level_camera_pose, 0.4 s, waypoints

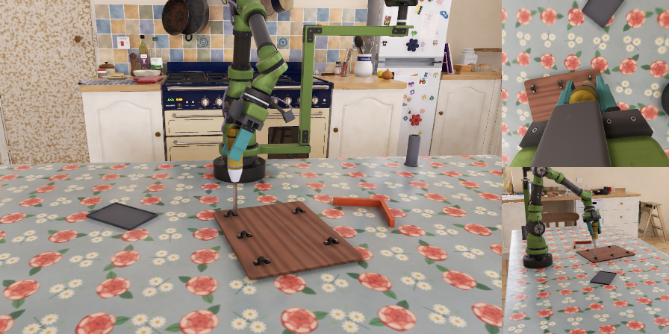R -42 261 919, -42 89 -17, -31 3 95, 41. Camera 433, 0 31 95, 100 -1 0
R489565480458589483469503595041

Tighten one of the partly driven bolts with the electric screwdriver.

R489565480459589483469504595001
